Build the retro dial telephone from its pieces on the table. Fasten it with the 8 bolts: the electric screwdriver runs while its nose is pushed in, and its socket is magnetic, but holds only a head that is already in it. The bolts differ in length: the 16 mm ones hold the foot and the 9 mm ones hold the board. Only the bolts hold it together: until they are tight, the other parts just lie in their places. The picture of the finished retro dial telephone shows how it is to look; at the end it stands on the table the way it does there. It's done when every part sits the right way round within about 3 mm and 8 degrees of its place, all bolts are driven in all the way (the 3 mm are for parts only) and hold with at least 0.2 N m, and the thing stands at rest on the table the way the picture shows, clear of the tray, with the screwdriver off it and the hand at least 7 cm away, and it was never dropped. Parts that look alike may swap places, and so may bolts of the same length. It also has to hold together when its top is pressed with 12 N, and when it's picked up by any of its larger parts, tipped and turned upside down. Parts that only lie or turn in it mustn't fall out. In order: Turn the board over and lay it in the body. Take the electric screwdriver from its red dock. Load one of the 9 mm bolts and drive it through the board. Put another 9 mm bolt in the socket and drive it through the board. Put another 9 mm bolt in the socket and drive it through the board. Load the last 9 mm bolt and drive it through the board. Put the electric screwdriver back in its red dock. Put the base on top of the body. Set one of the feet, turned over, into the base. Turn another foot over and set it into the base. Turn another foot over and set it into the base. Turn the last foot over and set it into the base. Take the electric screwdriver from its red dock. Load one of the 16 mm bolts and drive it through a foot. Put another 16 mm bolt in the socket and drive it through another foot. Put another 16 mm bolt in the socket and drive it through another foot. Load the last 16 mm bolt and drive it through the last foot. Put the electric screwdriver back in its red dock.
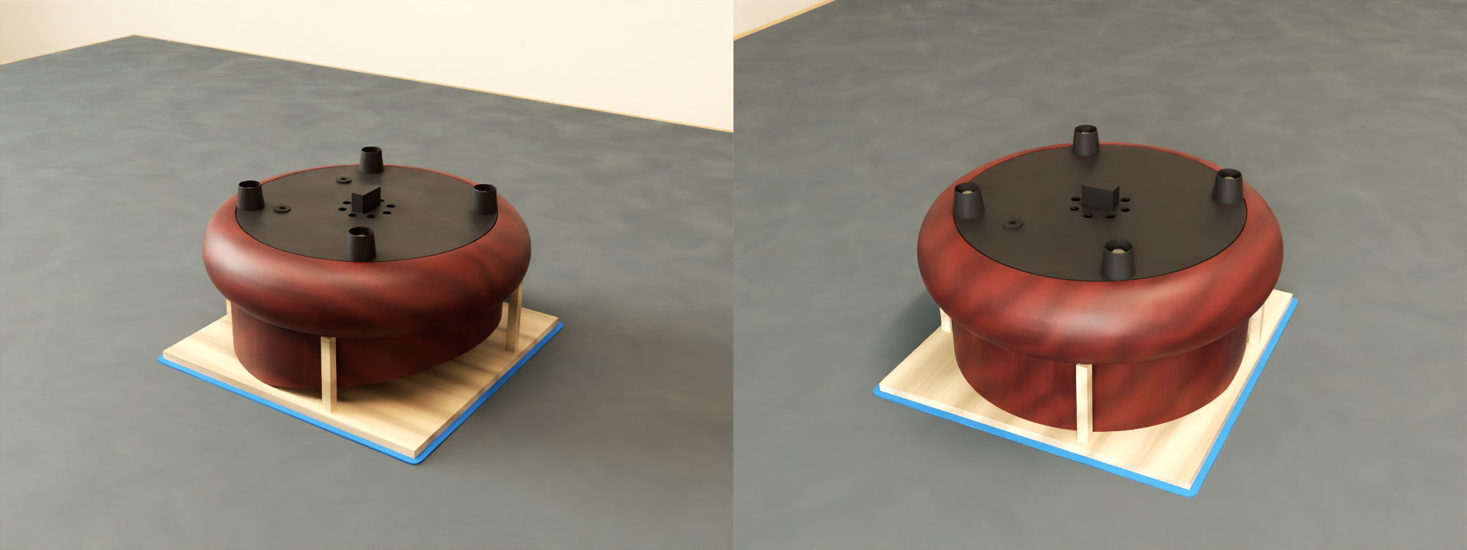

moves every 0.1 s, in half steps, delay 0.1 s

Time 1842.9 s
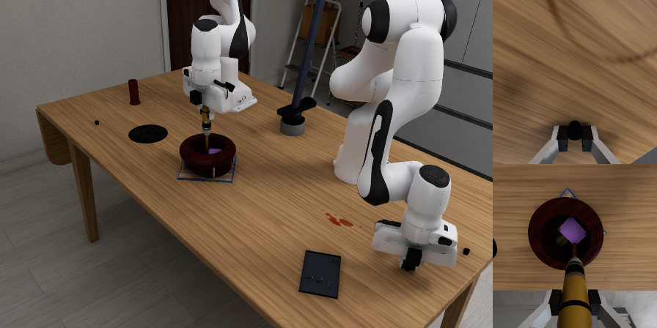C532 R473662579499600499566500425030e477556685 L612713465500600500595500468015e600569527

R500510500
hold
R500510500
hold
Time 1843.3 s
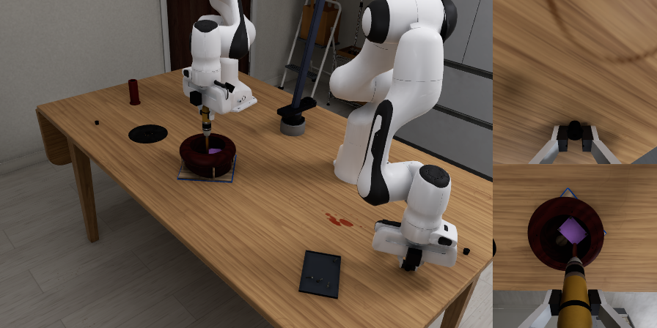C532 R473662579499600499567500425030e477556684 L612713465500600500595500468015e600569527

R501510502
hold
hold
hold
R501510502
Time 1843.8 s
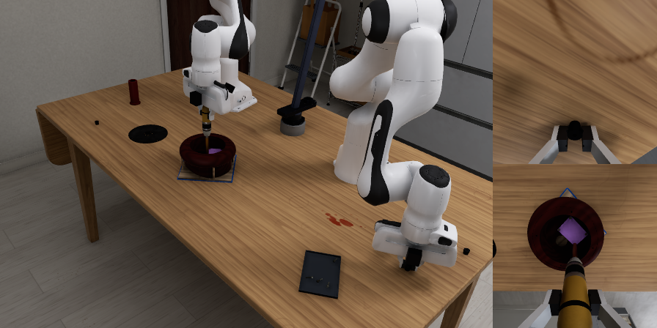C532 R473662579499600499566500425030e477556684 L612713465500600500595500468015e600569527

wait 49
R500508503
R500502503
R501496502
R501494502
